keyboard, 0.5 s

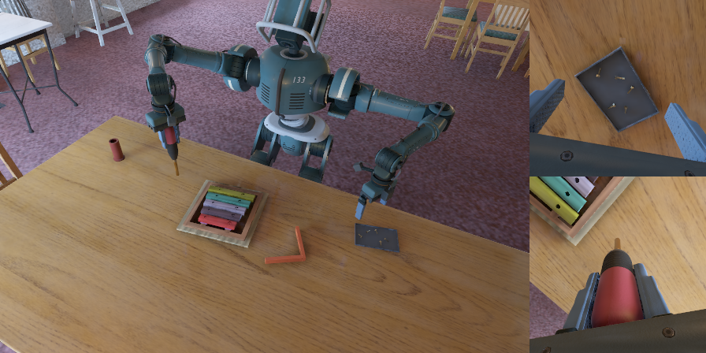R -291 687 915, 0 100 1, -75 1 -66, 35. L 381 836 774, 0 100 0, 82 0 57, 110. Base. Camera 1718, 2 67 74, 100 -3 0

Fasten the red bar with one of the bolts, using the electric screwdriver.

R> d93 f8 s72 q22 x35
